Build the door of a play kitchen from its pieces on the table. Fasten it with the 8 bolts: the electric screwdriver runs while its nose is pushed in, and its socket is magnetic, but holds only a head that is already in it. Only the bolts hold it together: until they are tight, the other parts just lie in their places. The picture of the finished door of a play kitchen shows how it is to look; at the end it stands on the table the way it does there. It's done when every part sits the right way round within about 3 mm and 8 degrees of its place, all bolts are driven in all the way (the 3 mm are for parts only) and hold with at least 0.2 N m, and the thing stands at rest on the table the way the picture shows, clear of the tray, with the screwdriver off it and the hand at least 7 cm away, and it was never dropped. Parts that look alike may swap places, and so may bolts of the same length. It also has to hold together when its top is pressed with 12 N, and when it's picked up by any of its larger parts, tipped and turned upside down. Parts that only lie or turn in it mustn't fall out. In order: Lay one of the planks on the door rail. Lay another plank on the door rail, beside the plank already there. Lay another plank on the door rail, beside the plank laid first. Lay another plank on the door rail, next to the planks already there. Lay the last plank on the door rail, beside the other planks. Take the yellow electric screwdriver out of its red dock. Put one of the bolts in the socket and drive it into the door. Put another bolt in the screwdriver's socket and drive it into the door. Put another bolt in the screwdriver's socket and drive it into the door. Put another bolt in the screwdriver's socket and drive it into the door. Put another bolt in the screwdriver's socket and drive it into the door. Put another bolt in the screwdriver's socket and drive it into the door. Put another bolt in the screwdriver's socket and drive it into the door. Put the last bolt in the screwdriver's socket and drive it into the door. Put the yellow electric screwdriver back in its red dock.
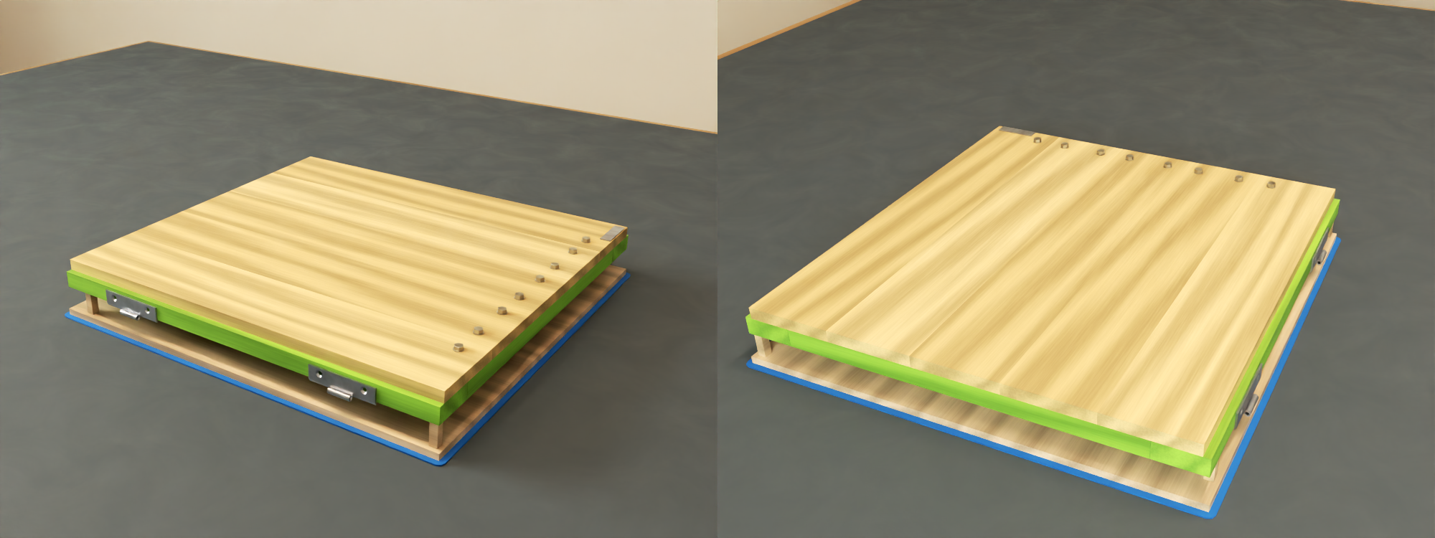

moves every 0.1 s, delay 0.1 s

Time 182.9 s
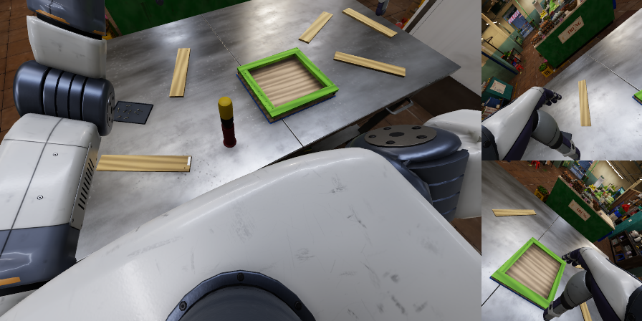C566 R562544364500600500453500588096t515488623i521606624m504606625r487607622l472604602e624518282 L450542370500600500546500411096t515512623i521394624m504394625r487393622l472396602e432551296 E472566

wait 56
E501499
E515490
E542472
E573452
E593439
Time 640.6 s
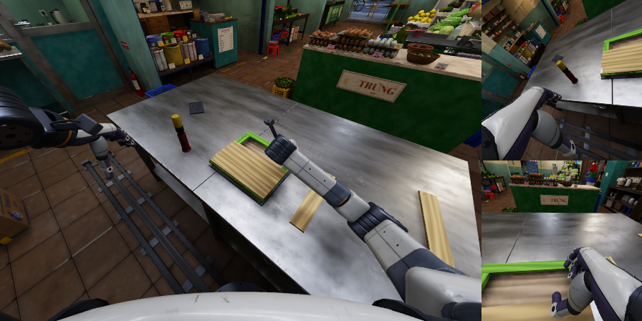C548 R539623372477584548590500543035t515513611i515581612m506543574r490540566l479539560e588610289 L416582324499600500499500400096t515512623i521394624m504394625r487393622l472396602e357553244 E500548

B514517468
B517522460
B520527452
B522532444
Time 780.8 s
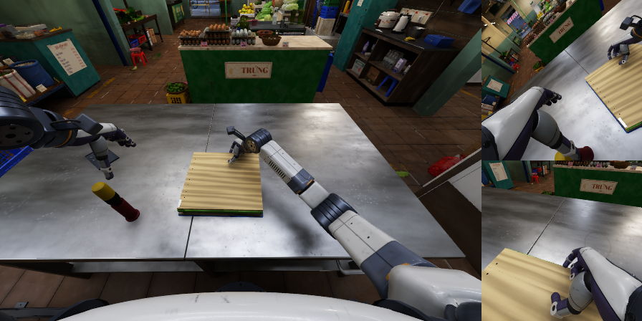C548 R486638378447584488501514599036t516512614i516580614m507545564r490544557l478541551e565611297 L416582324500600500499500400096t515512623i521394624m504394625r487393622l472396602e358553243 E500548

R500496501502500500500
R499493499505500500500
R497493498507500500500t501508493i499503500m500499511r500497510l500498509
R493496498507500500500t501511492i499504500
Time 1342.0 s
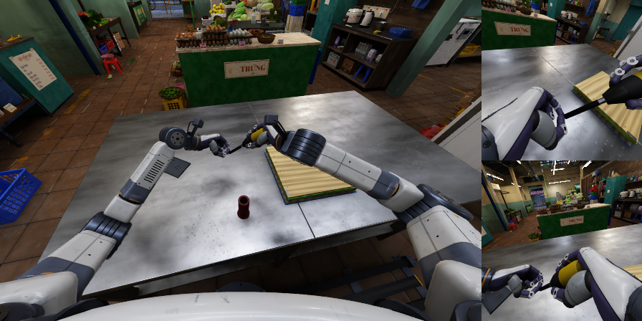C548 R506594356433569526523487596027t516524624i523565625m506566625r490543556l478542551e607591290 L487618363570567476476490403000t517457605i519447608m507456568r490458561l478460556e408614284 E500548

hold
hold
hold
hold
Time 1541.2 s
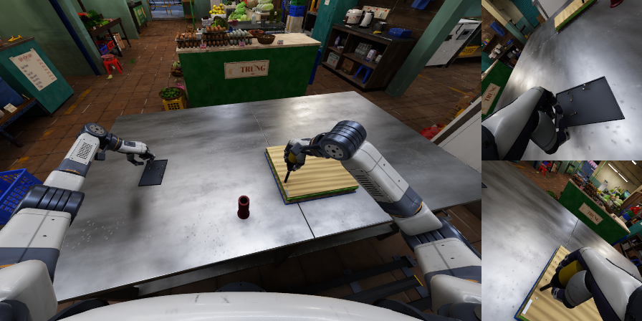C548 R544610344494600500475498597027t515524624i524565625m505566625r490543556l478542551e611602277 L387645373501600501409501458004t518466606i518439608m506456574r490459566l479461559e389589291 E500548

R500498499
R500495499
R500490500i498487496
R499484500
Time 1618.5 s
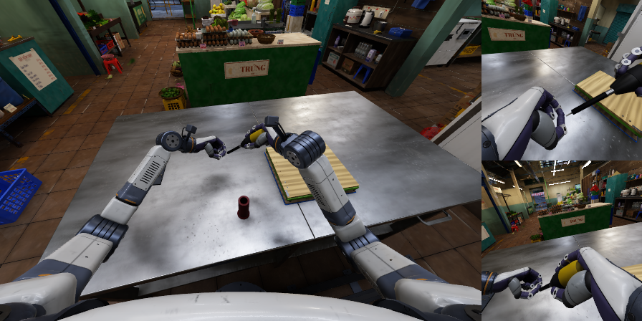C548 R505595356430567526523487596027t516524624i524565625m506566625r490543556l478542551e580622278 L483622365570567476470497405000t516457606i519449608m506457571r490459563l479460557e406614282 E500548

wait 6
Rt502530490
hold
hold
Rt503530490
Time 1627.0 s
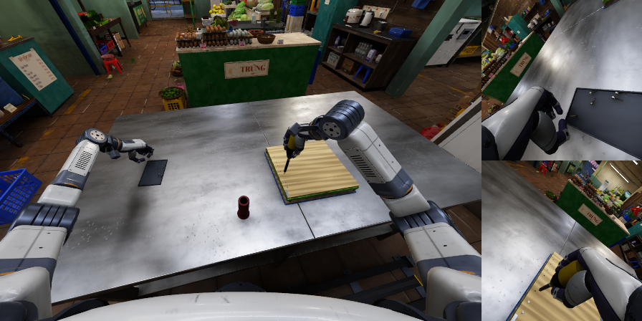C548 R544604354495600500474499597027t516524624i524565625m506567625r490543556l478542551e607598285 L385645380504600505437506422003t517466606i518440608m506457574r490459566l478461559e386595283 E500548

hold
hold
Rt503529490
hold
hold
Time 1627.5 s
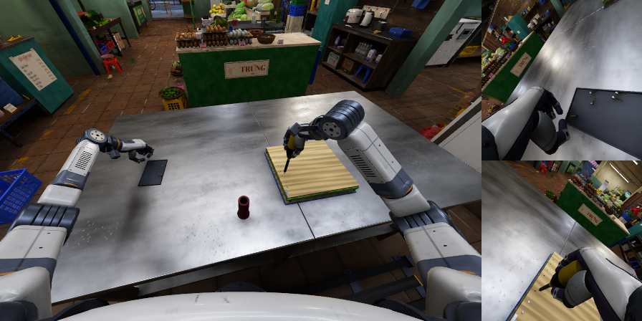C548 R544604354495600500474499597027t516524624i525565625m506567625r490543556l478542551e607598285 L385645380504600505437506422003t517466606i518440608m506457574r490459566l478461559e386595283 E500548

hold
hold
hold
hold
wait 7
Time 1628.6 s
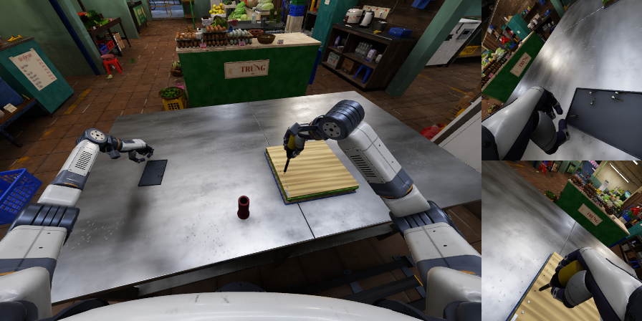C548 R544604354495600500474499597027t516524624i525565625m506566625r490543556l478542551e607598285 L385645380504600505437506422003t517466606i518440608m506457574r490459566l478461559e386595283 E500548

hold
hold
hold
hold
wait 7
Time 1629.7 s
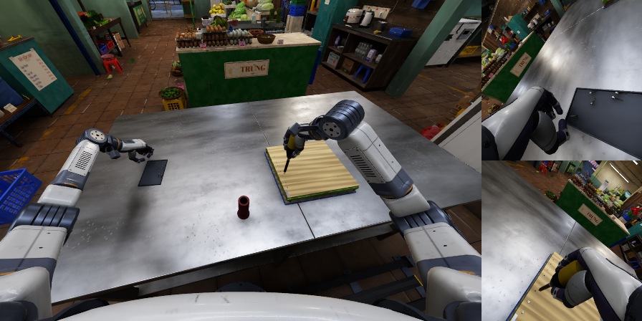C548 R544604354495600500474499597027t516524624i525565625m506566625r490543556l478542551e607598285 L385645380504600505437506422003t517466606i518440608m506457574r490459566l478461559e386595283 E500548

hold
R499499499500500501500
R498500497
R498500496501500501500
R498500496
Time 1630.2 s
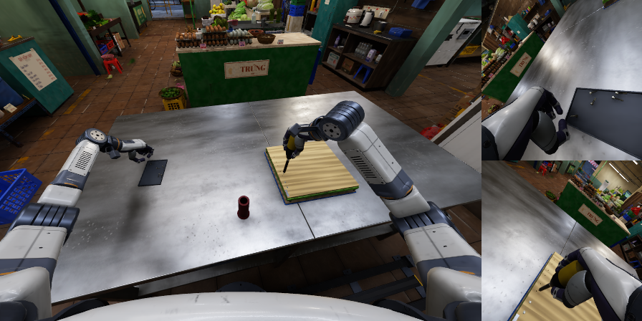C548 R544604353494600500474498597027t516524624i525565625m506566625r490543556l478542551e608599284 L385645380504600505437506422003t517466606i518440608m506457574r490459566l478461559e386595283 E500548

R498501498
R499502499
R499503499
R500503499
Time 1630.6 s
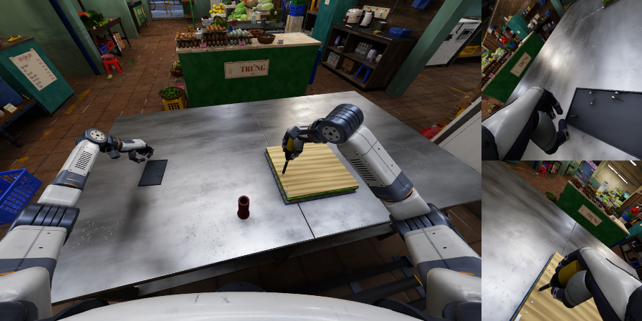C548 R543605352494600501474498597027t516524624i525565625m506566625r490543556l478542551e608600283 L385645380504600505437506422003t517466606i518440608m506457574r490459566l478461559e386595283 E500548

R500502499
R500502500
R500502500
R500503500
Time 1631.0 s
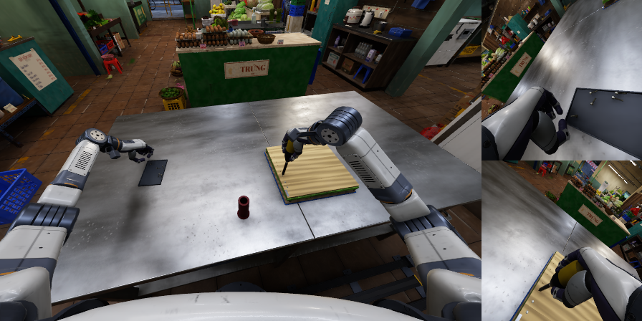C548 R543607352494600501474498597027t516524624i525565625m506566625r490543556l478542551e608600282 L385645380504600505437506422003t517466606i518440608m506457574r490459566l478461559e386595283 E500548

R500503500
R500503500
R500502500t502529490
R500502499
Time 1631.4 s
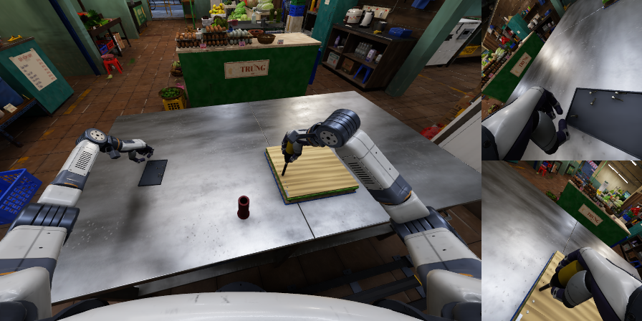C548 R543608352494600501474498597027t516524624i525565625m506566625r490543556l478542551e608601282 L385645380504600505437506422003t517466606i518440608m506457574r490459566l478461559e386595283 E500548

hold
R500499500
hold
hold
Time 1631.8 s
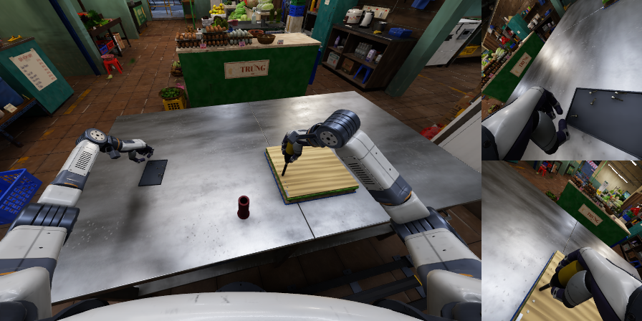C548 R543608352494600501474498597027t516524624i525565625m506566625r490543556l478542551e608601282 L385645380504600505437506422003t517466606i518440608m506457574r490459566l478461559e386595283 E500548

hold
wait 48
Rt501529490
hold
hold
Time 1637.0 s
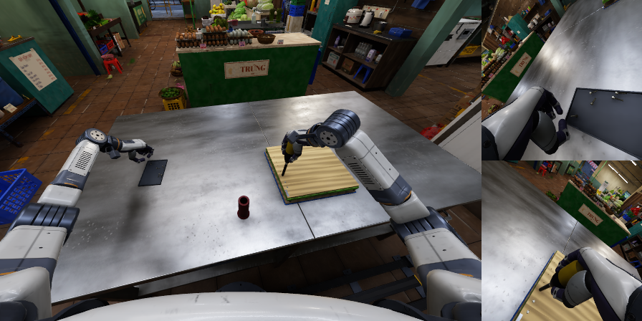C548 R543608352494600501474498597027t516524624i525565625m506566625r490543556l478542551e608601282 L385645380504600505437506422003t517466606i518440608m506457574r490459566l478461559e386595283 E500548

Rt502529490
hold
Ri497488496
hold
hold
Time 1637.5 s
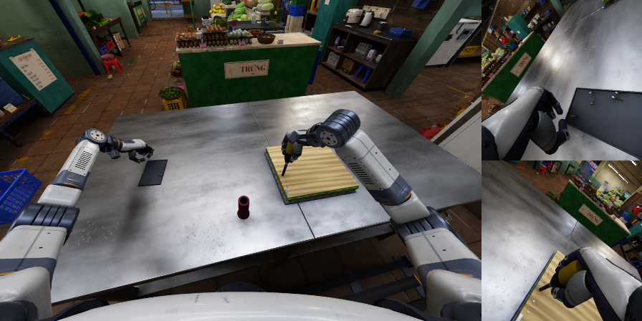C548 R543608352494600501474498597027t516524624i524565625m506566625r490543556l478542551e608601282 L385645380504600505437506422003t517466606i518440608m506457574r490459566l478461559e386595283 E500548

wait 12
R500501500
R500503500
R500505500
hold
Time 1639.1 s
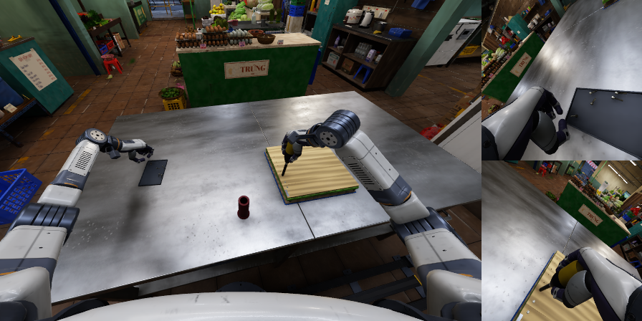C548 R543609352494600501474497597027t516524624i524565625m506566625r490543556l478542551e608601282 L385644380504600505437507422003t517466606i518440608m506457574r490459566l478461559e386595283 E500548

R500505501
hold
R500505500
hold
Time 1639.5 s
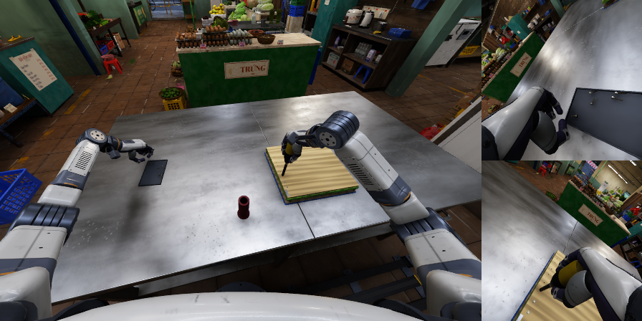C548 R543609352494600501474497597027t516524624i523565625m506566625r490543556l478542551e608601282 L385645380504600505437507422003t517466606i518440608m506457574r490459566l478461559e386595283 E500548

R501505500
hold
R500505500
R500505501
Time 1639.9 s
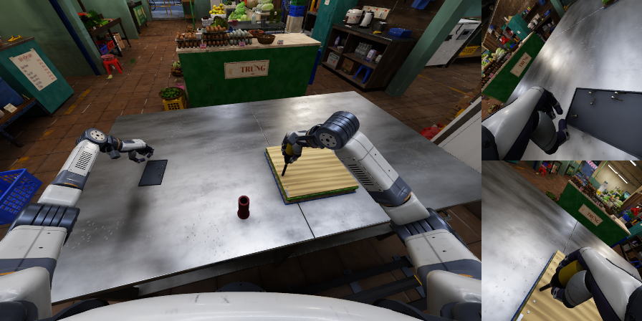C548 R543609352494600501474497597027t516524624i523565625m506566625r490543556l478542551e608601282 L385645380504600505437507422003t517466606i518440608m506457574r490459566l478461559e386595283 E500548

R500506501
hold
hold
hold
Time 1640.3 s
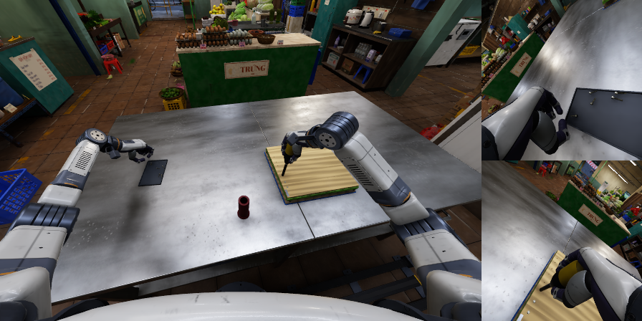C548 R543610353494600501474497597027t516524624i523565625m506566625r490543556l478542551e608601282 L385644380504600505437507422003t517466606i518440608m506457574r490459566l478461559e386595283 E500548

R501505500
R501506500
hold
hold
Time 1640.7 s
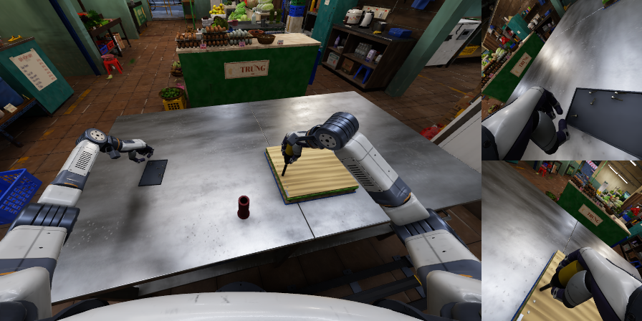C548 R543610352494600501474497597027t516524624i523565625m506566625r490543556l478542551e608602281 L385644380504600505437507422003t517466606i518440608m506457574r490459566l478461559e386595283 E500548

hold
Ri499489497
R500506500
hold
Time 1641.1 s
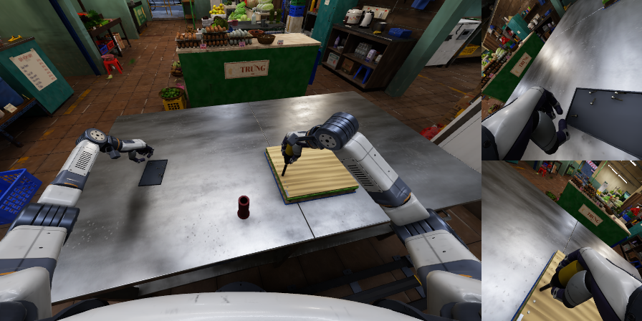C548 R543610352494600501474497597027t516524624i524565625m506566625r490543556l478542551e608602281 L385644380504600505437507422003t517466606i518440608m506457574r490459566l478461559e386595283 E500548

hold
Rm499487495
R500506501
hold
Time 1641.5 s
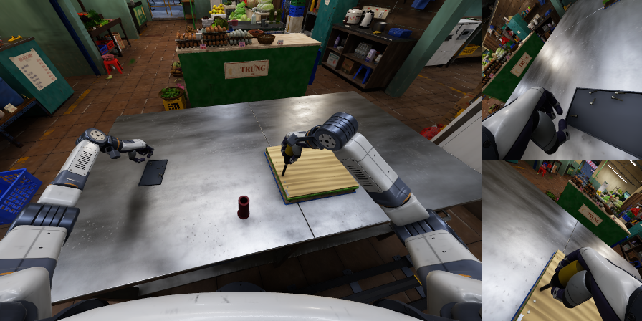C548 R543610352494600501474497597027t516524624i524565625m505566625r490543556l478542551e608602281 L385644380504600505437507422003t517466606i518440608m506457574r490459566l478461559e386595283 E500548

R500506500
hold
hold
hold
